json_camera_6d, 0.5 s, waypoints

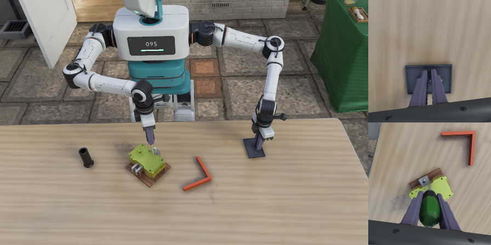R -141 62 1256, 2 67 74, 23 72 -66, 32. L 350 112 1438, 3 67 75, 24 72 -65, 9. Base. Camera 1173, -3 -67 -75
{"right": {"position": [-0.141, 0.062, 1.256], "rotation": [0.972, -0.188, 0.139, 0.233, 0.716, -0.658], "gripper": 0.032}, "left": {"position": [0.350, 0.112, 1.438], "rotation": [0.971, -0.197, 0.139, 0.239, 0.720, -0.651], "gripper": 0.009}, "base": [0.000, 0.000, 0.000]}

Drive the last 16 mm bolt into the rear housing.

{"right": {"position": [-0.141, 0.067, 1.261], "rotation": [0.972, -0.191, 0.137, 0.233, 0.716, -0.658], "gripper": 0.000}, "left": {"position": [0.350, 0.113, 1.439], "rotation": [0.970, -0.197, 0.139, 0.240, 0.721, -0.651], "gripper": 0.006}, "base": [0.000, 0.000, 0.000]}
